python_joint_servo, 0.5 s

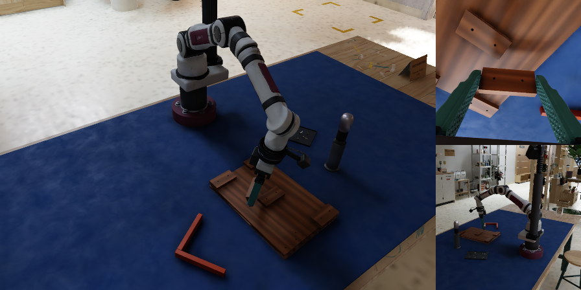R joints 8 58 61 -30 81 117, 490 -94 76, -14 -10 -99, 58 -81 0, 75. Camera 923 -510 741, -63 42 -65, 55 83 1
arm.servo_j([0.134, 1.010, 1.065, -0.525, 1.422, 2.034])
arm.gripper.move(0.075)

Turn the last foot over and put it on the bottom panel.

arm.servo_j([0.228, 0.928, 1.199, -0.120, 1.035, 2.081])
arm.gripper.move(0.065)
